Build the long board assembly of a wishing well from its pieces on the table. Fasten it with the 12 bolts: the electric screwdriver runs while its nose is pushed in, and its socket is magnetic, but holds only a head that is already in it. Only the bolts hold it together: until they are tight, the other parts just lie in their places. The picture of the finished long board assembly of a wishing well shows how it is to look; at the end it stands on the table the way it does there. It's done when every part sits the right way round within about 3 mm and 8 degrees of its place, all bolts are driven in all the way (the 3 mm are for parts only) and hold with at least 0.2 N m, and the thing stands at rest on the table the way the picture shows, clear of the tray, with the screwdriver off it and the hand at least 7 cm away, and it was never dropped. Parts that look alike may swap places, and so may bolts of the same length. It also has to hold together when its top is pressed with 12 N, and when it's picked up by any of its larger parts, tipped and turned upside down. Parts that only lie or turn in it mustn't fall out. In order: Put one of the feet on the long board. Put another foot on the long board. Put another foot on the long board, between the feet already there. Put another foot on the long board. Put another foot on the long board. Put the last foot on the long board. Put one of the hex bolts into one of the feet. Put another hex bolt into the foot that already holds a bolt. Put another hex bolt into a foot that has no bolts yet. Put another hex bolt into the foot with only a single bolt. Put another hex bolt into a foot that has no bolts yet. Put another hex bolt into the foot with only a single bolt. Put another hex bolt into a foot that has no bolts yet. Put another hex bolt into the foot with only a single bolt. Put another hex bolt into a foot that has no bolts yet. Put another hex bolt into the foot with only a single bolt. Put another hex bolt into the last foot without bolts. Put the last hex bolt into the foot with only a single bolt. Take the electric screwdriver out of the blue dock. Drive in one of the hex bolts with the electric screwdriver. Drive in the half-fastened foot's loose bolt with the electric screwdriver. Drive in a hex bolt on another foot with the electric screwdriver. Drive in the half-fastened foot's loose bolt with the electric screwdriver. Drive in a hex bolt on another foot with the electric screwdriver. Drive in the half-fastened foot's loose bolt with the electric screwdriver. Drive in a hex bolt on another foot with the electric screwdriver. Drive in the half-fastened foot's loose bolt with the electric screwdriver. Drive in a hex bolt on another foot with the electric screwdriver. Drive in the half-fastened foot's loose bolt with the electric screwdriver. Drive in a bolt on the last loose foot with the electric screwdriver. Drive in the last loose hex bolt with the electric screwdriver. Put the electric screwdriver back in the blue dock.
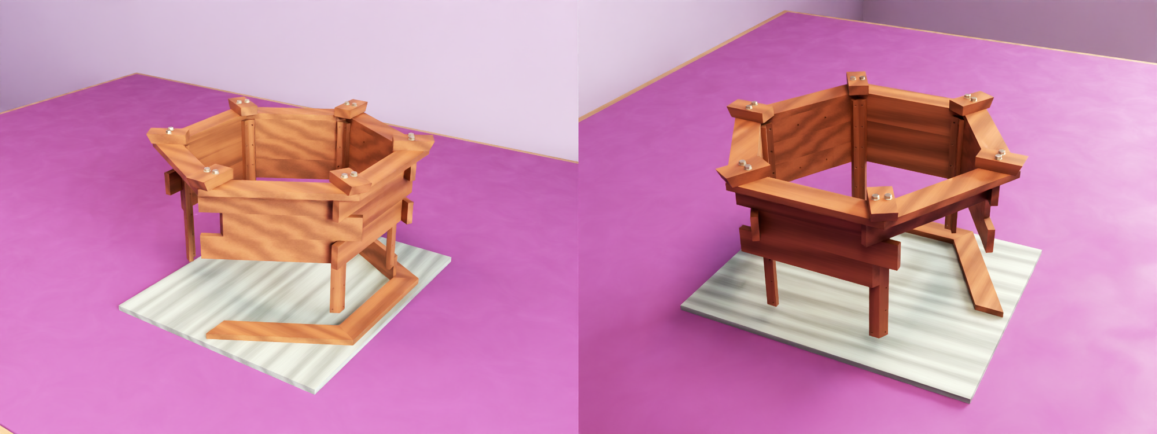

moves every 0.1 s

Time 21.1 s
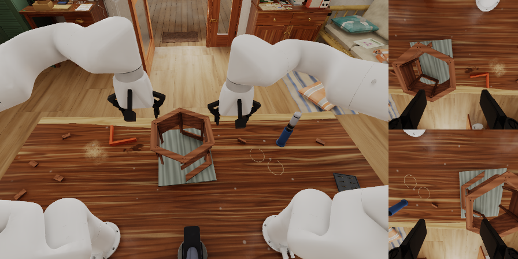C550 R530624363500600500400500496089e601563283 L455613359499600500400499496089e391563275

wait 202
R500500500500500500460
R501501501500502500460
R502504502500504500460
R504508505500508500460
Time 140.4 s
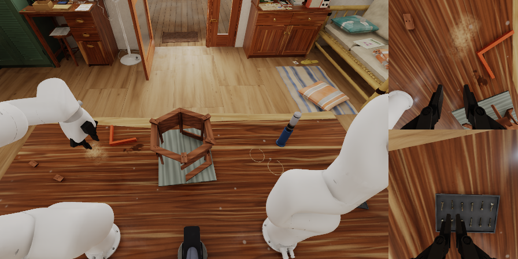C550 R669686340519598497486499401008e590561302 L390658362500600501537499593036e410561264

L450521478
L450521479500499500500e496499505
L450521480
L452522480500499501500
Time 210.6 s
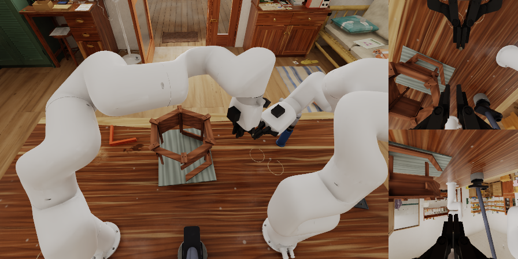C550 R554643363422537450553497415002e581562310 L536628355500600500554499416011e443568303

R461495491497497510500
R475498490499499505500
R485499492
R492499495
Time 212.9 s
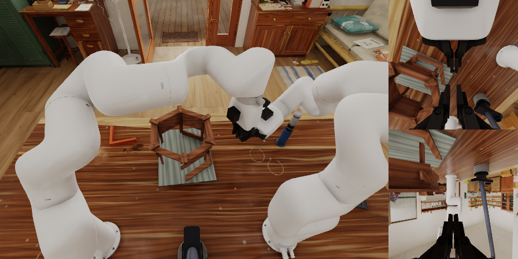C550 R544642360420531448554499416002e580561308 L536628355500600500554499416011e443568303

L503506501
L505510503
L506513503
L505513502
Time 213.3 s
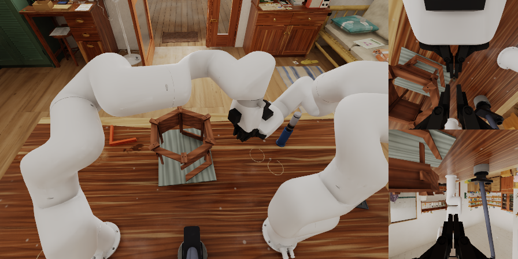C550 R544642360420531448554499416002e580561308 L538632356500600499554499416011e445569304

L503509501
L501506500
L499504500
hold
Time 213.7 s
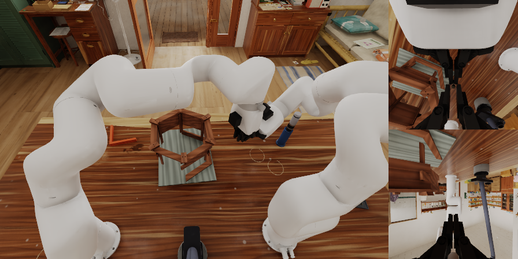C550 R544642360420531448554499416002e580561308 L538635356500600499554499416011e445570304

hold
hold
L500500500500500500489
hold
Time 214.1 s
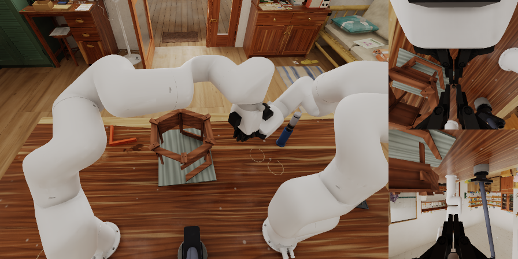C550 R544642360420531448554499416002e580561308 L538635356500600500554499416008e445570304

hold
hold
hold
hold
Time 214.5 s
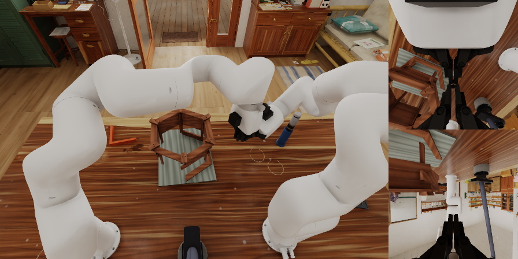C550 R544642360420531448554499416002e580561308 L538635356500600499554499416006e445570304

hold
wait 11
R500500500500500500514
R500500500500500500503
R501500500 L499500500
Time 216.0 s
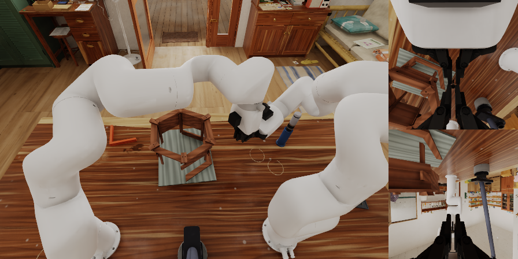C550 R544642360420531448554499416008e580561308 L538635356500600500554499416006e445570304

R504500502 L498499498
R510500505 L493497496
R520501509500501498500 L483495496
R530503507501503494500 L472495499
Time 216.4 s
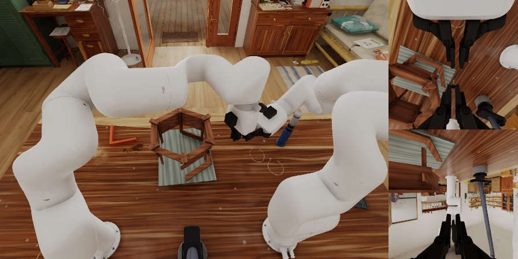C550 R550643362420533449553498415008e580562310 L533634355500600500553500415006e442568302

R540509495502505489500 L462500507
R544514481502507485500 L457509515
R545518473502508482500 L457517520
R545518472503508481500 L464521519
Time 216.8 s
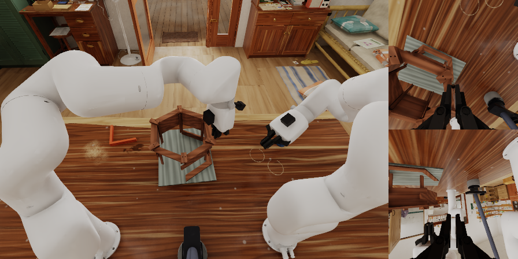C550 R568648354425551458543490410008e584560300 L516638361500600500554499416006e432563298

R545519471503508481500 L476523513
R546520471503508481500 L488522508
R548520472503508481500e503503454 L496516502
R548520473503508481500 L499508501
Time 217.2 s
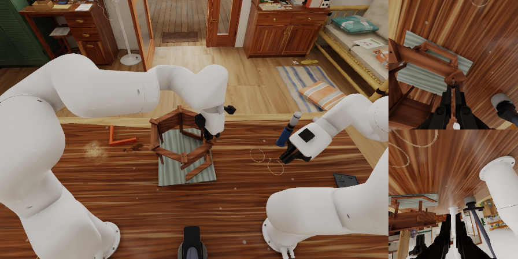C550 R587657343436570469529485405008e586560282 L512646364500600499554499416006e431563298

R548520473503508480500 L500502500
R546520474502508481500
R548520477502508480500
R548520479502508480500
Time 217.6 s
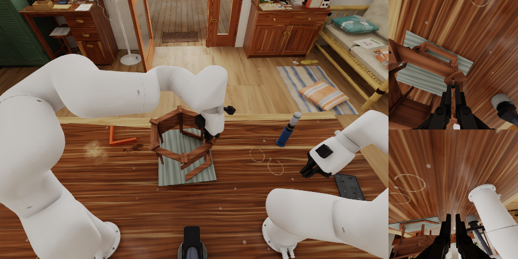C550 R606665333453585479513483402008e583562268 L512646364500600500554499416006e431563298

R550520482503508480500
R552521483503508481500
R552520485502508481500
R554520486502508480500
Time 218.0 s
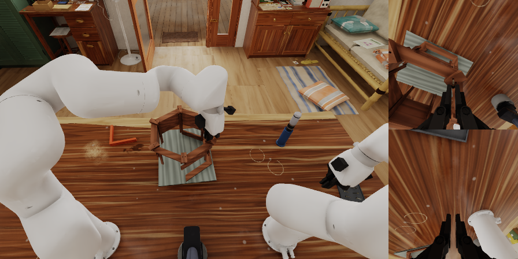C550 R627673326474595486497485401008e579563266 L512646364500600500554499416006e431562298

R555520488503508480500
R555520491503508480500
R553519494502508480500
R553518498502508480500
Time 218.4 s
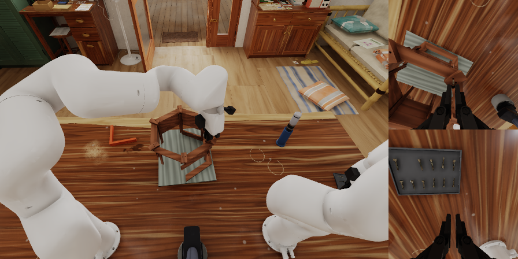C550 R649681323498600491483491402008e581561274 L512646364500600500554499416006e431562298

R552517500503508481500
R545514501503507484500
R532510501502505488500
R520506502501502492500
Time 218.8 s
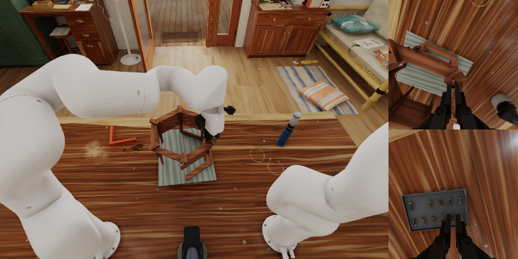C550 R665686323516598494473498404008e587559287 L512646364500600500554499416006e431562298

R510503502
hold
hold
hold
R500500500
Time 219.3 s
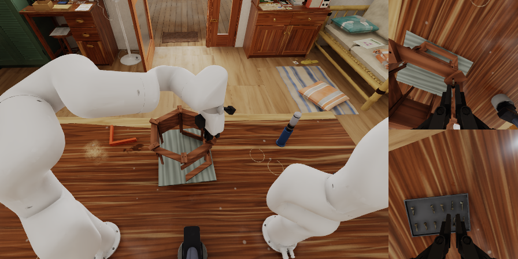C550 R667686323518598494473499404008e588560290 L512646364500600500554499416006e431563298

hold
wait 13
R502501500
R504503499 L500501501
R509507497500501500500
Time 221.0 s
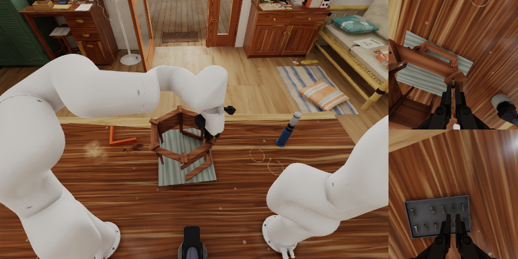C550 R668687323518598494473499404008e589560291 L512646364500600500554499416006e431563298

R513510496 L500502501
R515514496 L500502501
R514516496 L500503500
R509516497 L500503500
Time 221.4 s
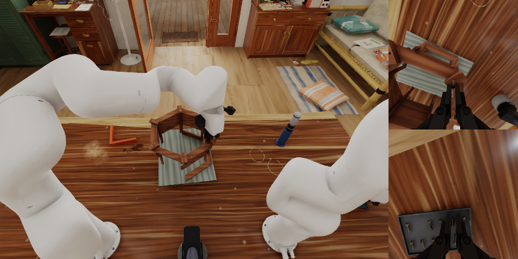C550 R673693321518598494472499404008e594561301 L512647364501600500554499416006e431563298

R504512498 L500504499
R501507500
R500504500 L499504500
hold
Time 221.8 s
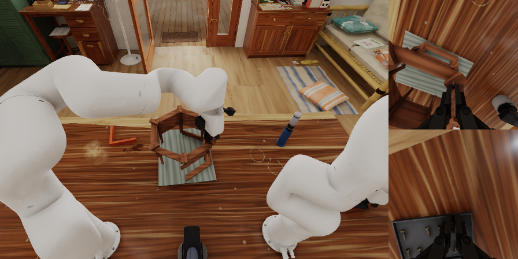C550 R674695321518598494472499404008e597563304 L512648364501600500554499416006e431563298

hold
R499503500500500500495
hold
hold
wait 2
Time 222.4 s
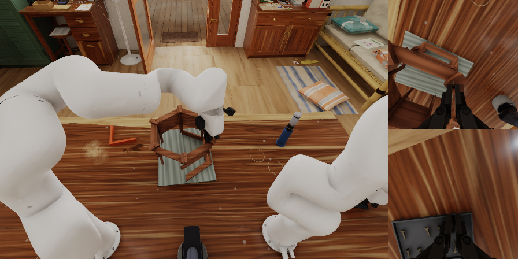C550 R674695321518598494472499404008e597563304 L512648364501600500554499416006e431563298

hold
hold
hold
R499500499
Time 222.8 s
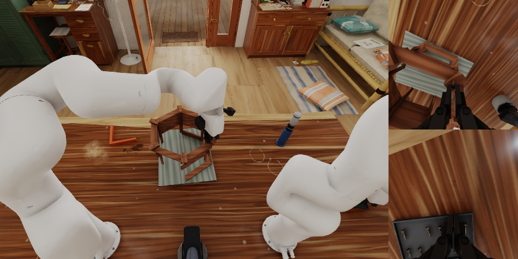C550 R674695321518598494472499404002e597563305 L512648364501600500554499416006e431563298

hold
R499502500 L500500500
R500502501
hold
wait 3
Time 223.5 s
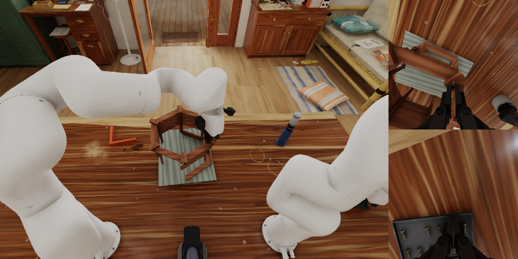C550 R674695321518598494472499404001e597563304 L512648364501600500554499416006e431563298

hold
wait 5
R500498500 L500501500
R499492500 L500502500
R497480502500499502500 L499504500
